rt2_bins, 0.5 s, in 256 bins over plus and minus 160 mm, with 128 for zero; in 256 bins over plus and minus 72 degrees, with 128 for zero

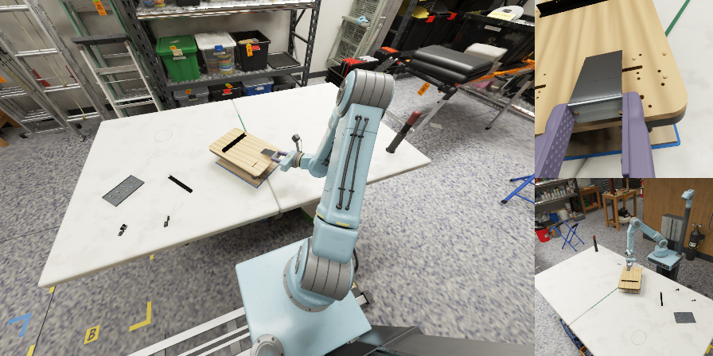R 547 -91 112, 81 53 -24, 55 -83 0, 38. Base. Camera 11 159 676, 59 -21 -78, -34 -94 0

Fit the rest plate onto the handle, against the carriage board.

0 127 127 138 128 128 128 152 128 128 128
